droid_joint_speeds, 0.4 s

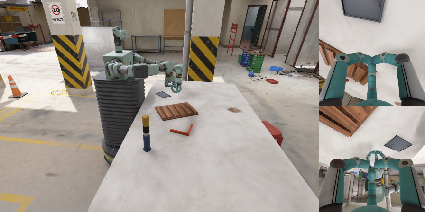R joints 102 43 -102 111 -94 57 97, 506 -77 190, 17 54 -82, -69 66 29, 14, tips 0 -15 132, 13 7 132, -13 7 133. L joints 68 26 -67 84 -127 105 100, 531 66 59, -10 -36 -93, 16 92 -37, 0, tips 0 8 131, 7 -3 131, -7 -4 131. Torso joints 295. Base. Camera 585 -1430 702, -13 88 -47, 99 14 0

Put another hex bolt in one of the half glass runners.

[-0.11, -0.33, -0.07, -0.19, -0.12, -0.17, 0.23, 0.90, 0.000, 0.000, 0.000, 0.000, 0.000, 0.000, 0.000, 0.000, 0.000, -0.21, -0.20, 0.30, -0.34, 0.46, -0.18, -0.47, 1.00, 0.000, 0.000, 0.000, 0.000, 0.000, 0.000, 0.000, 0.000, 0.000, -0.005, 0.000, 0.000, 0.000]
